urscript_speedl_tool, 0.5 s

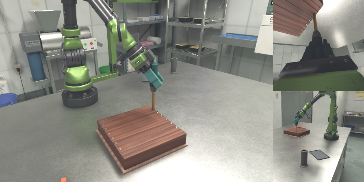R 75 263 663, 61 78 -12, 20 0 98, 33. Camera 432, -1 41 91, 100 2 0

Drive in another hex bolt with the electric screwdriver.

speedl(in_tool([-0.013, 0.000, -0.017, 0.00, 0.00, 0.00]), a=5)
rq_move(254)
